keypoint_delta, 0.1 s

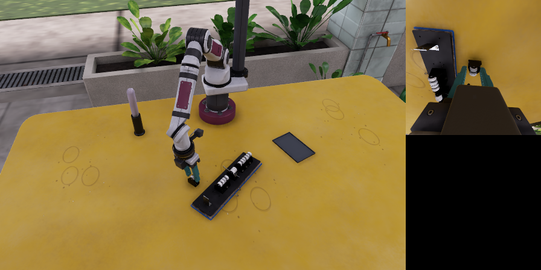R -54 812 666, 13 99 11, -76 2 65, 32. Camera 860, -2 68 73, 100 2 0

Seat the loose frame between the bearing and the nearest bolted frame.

R501489500498501500498501500
